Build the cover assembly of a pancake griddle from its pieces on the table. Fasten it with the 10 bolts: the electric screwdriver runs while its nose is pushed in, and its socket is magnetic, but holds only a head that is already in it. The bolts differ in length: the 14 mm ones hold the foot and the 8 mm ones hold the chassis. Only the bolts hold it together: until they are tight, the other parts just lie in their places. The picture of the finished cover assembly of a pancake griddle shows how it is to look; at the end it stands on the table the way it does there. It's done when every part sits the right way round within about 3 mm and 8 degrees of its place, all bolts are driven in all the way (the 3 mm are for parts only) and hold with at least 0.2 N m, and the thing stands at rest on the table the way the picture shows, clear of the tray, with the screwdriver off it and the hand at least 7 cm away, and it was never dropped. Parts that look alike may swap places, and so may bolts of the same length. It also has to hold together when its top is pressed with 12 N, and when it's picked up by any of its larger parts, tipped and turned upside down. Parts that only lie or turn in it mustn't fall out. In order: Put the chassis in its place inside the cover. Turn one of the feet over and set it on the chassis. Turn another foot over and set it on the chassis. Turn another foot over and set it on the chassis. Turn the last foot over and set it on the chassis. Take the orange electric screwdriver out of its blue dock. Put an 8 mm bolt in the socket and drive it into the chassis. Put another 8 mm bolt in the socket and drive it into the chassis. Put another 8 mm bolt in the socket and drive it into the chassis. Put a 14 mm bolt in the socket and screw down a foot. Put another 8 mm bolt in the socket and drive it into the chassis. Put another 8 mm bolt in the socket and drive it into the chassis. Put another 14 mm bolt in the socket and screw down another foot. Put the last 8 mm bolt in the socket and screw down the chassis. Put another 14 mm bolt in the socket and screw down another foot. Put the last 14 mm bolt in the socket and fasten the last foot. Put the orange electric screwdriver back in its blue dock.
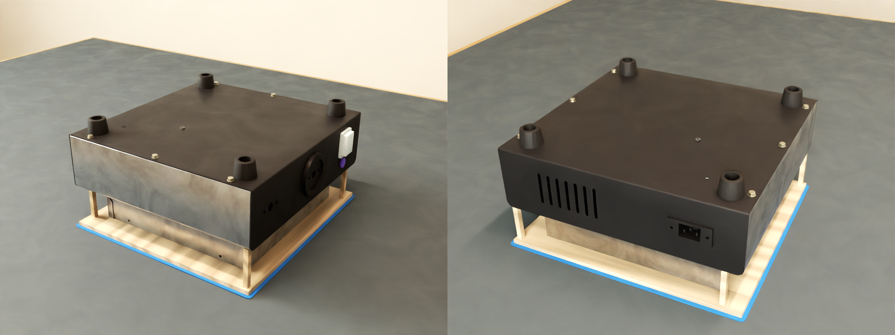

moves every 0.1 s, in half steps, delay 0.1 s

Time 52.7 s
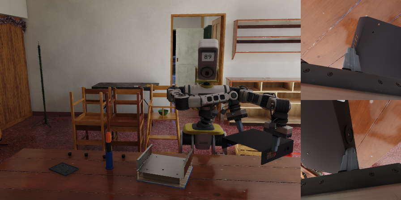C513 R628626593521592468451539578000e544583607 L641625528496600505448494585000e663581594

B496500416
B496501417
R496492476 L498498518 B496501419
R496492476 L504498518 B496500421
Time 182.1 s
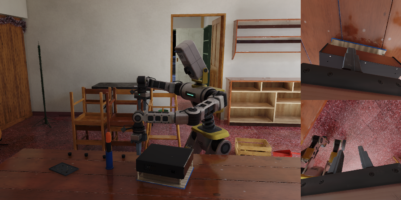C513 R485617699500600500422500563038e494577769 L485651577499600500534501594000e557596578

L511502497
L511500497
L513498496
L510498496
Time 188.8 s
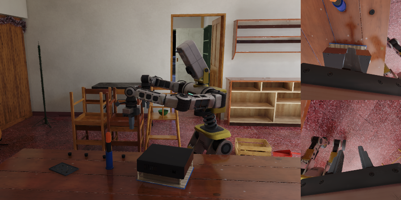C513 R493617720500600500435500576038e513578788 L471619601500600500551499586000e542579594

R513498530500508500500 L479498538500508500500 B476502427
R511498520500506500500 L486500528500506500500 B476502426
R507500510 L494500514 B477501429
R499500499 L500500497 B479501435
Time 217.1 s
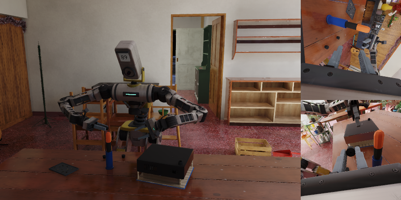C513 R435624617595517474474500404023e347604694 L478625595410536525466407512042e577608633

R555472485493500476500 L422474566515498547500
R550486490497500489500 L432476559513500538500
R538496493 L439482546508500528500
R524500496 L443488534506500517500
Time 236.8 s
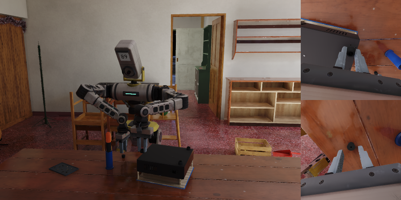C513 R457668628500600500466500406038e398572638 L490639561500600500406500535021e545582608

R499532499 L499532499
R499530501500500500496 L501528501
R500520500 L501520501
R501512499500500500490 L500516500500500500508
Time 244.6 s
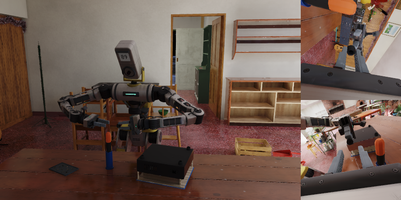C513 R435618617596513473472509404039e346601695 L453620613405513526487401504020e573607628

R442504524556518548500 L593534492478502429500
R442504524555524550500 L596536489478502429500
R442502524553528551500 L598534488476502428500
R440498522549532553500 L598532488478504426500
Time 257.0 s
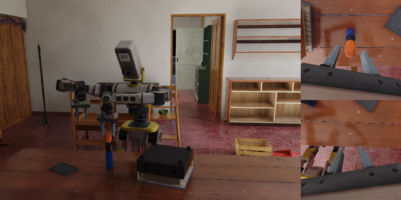C513 R393617633500600500402500483039e347570688 L440629594500600500406500533054e511577607

L500556500
L499546501
L499534501
L500520500
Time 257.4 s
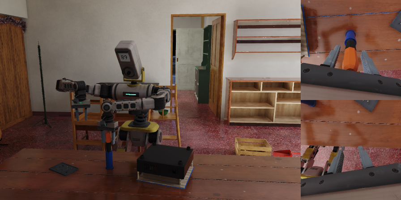C513 R393617633500600500402500483039e347570688 L440641594500600500407500536054e511583606

L500514500500500500495
L500510500
L500506500500500500476
L500506500
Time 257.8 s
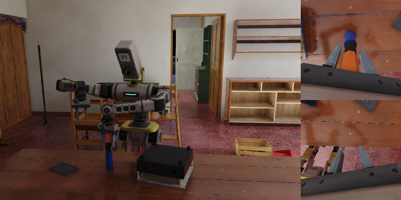C513 R393617633500600500402500483039e347570688 L440644594500600500407500536049e511585606

hold
hold
hold
L499508499500500500506
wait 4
L500508500500500500490
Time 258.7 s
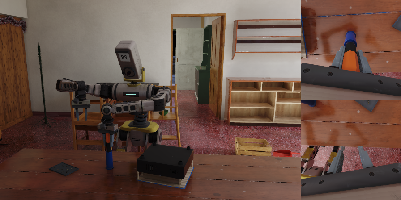C513 R393617633500600500402500483039e347570688 L440644594500600500407500536031e511585606

hold
hold
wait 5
L497508500
hold
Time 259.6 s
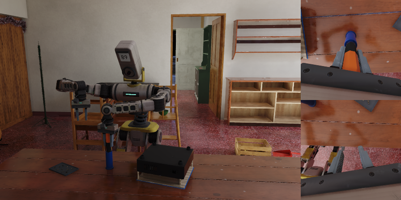C513 R393617633500600500402500483039e347570688 L440644594500600499407501536029e511585606

hold
hold
hold
L497508500501500501479
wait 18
L497504500
L497498500
L497484500
L497466500
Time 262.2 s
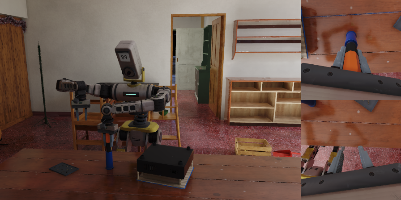C513 R393617633500600500402500483039e347570688 L440644594501600500407501536027e511585606

L499444501
L500428503
L500416503
L500410503
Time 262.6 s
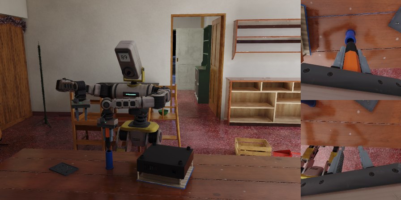C513 R393617633500600500402500483039e347570688 L440634594500600500407500536027e511580607

L508416503
L521424504
L547442507500498500500
L568458509500496500500
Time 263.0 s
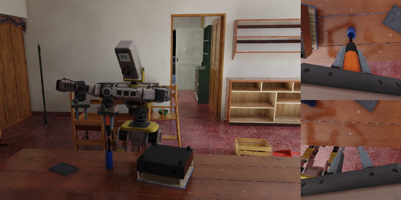C513 R393617633500600500402500483039e347570688 L442616595500600500407500536027e512571607

L585470509500496500500e583482499
L593476509500496500500
L596478509501496499500
L596478509501494499500
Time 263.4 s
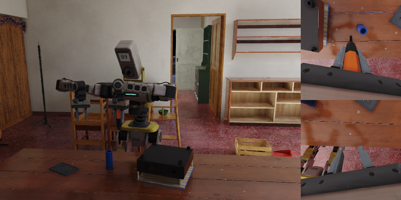C513 R393617633500600500402500483039e347569688 L459609596499600499406500534027e529567607

L599476512
L602474515500496500500e595488530
L602474515501496499500e593480540
L599476515501494499500
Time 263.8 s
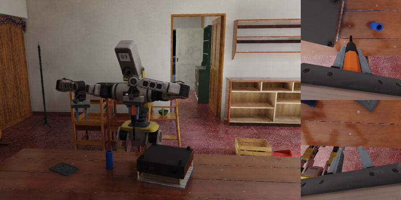C513 R393617633500600500402500483039e347569688 L480604599499600499405500530027e549566612

L593478515
L588482512500496500500
L569486510
L547490507
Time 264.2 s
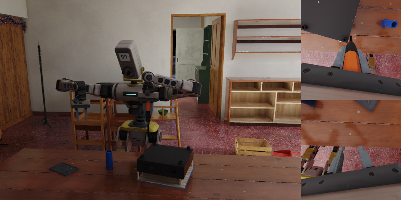C513 R393617633500600500402500483039e347569688 L500600602499600500404500527027e566566621

L523494503
hold
hold
hold
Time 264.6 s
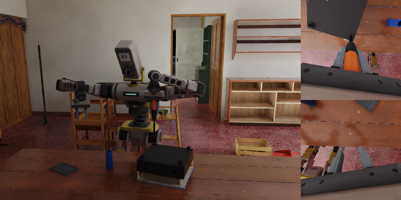C513 R393617633500600500402500483039e347569688 L506598603500600500404500527027e571567624

L500498500500498500500
hold
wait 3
B499500501
R503500497 L504500501 B492500510
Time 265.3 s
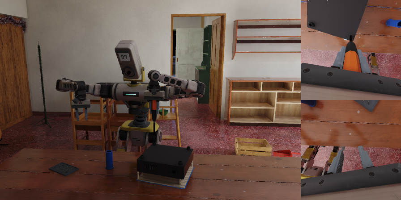C513 R393617633500600500402500483039e347569688 L506598603500600500403500526027e571567624

R514500486500496500500 L518498507500496500500 B478500526
R531498475500490500500 L540498514500490500500 B464499544
R543496472500486500500 L551496523499486501500 B455498555
R537498475500488500500 L542496520499488501500 B454497555
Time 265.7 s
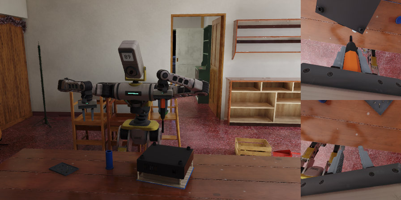C513 R407617632500600500405501469039e352569683 L523599618500600500401500512027e581568642

B461498546
R489502503499502499500 L490498496501502499500 B476499529
R465502515499510499500 L465500479501510499500 B494500510
R453502521500514500500 L452502469501514499500e469480460 B513500499
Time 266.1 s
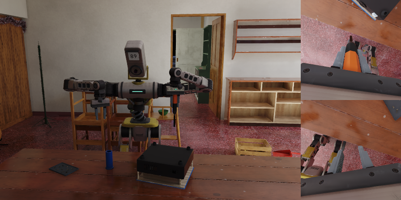C513 R421617639500600500410500456039e362568679 L538598641499600499400499498027e595570677

R459504521500512500500 L458500472501512499500 B529500496
R477502514 L476500481500508500500 B543500496
R490500507503504500500 L490502490 B552500496
R496500501 L494500494 B557500495
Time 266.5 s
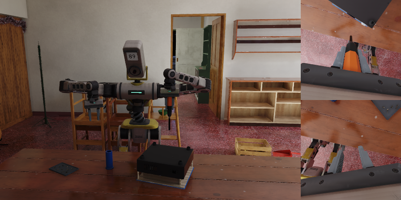C513 R412617633501600499407500463039e356570678 L530598625500600500400500506027e589567659

B558499495
R499500501 L497498500 B554499495
B545500496
R501500501 L501498501 B531500497
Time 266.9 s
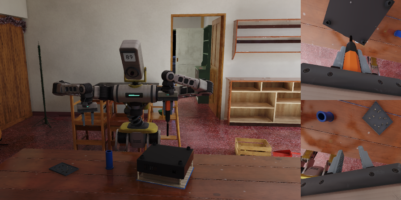C513 R408617607501600501406501466039e353570655 L525599596500600500400500508027e585566633

R504498501 L506496506 B516500499
R503498503497498500500
R504498501 L504496507
hold
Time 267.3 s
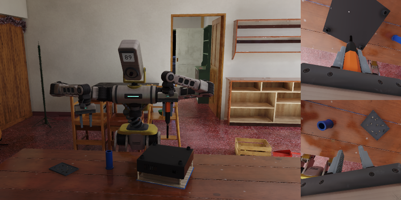C513 R408617601501600500406501465039e353570647 L525598591500600500400500509027e585567623

L500498500
hold
R499500501
hold
hold
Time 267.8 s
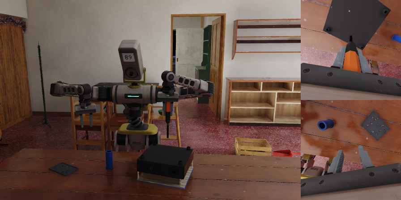C513 R408617601501600500406500465039e353570647 L525598591500600500400500509027e585567624

hold
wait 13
R496504499500502500497 L494498503
R486516497500508500507 L484496510
R470532496500516500492 L465492518
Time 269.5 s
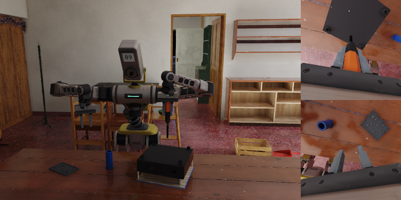C513 R407618600501600500406500466036e353570647 L524598591500600500400500509027e585567624

R453550493500526500500 L439488529
R438566488500534500484 L421488536
R431574484500540500500 L412490545500498500500
R428576481500540500494 L411488549
